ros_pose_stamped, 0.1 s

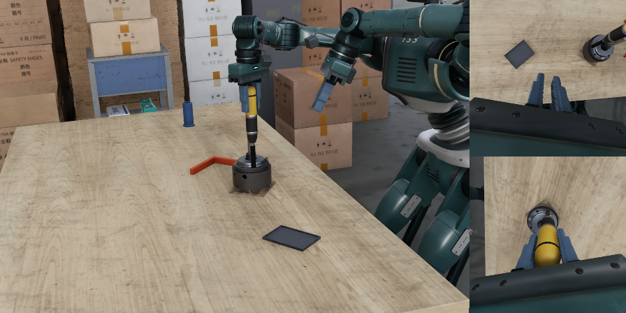R 531 -40 254, 0 1 -100, 87 50 0, 31. L 420 170 293, 42 -11 -90, -26 -96 0, 14. Base. Camera 938 1497 660, -21 -92 -32, -97 24 -6
right_pose: {position: {x: 0.5308, y: -0.0403, z: 0.2540}, orientation: {x: -0.500, y: -0.866, z: -0.003, w: 0.002}}
right_gripper: {position: 0.0313}
left_pose: {position: {x: 0.4201, y: 0.1695, z: 0.2926}, orientation: {x: 0.966, y: -0.130, z: 0.221, w: 0.030}}
left_gripper: {position: 0.0138}
base: {forward: 0.0000, left: 0.0000, turn_left: 0.000}

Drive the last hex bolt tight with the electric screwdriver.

right_pose: {position: {x: 0.5313, y: -0.0411, z: 0.2590}, orientation: {x: -0.499, y: -0.866, z: -0.001, w: 0.000}}
right_gripper: {position: 0.0153}
left_pose: {position: {x: 0.4206, y: 0.1694, z: 0.2925}, orientation: {x: 0.966, y: -0.130, z: 0.221, w: 0.030}}
base: {forward: 0.0000, left: -0.0001, turn_left: 0.000}
